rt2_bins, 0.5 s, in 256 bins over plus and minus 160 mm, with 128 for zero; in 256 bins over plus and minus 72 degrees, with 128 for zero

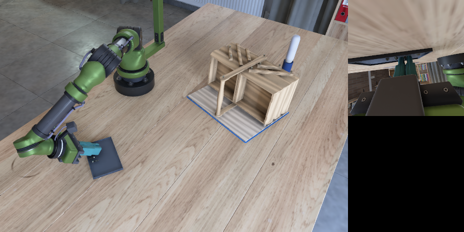R 141 -361 781, 27 74 -61, -94 34 0, 6. Camera 708 -728 1533, -41 59 -69, 82 57 1

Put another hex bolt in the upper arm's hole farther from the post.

0 133 131 146 126 128 131 255
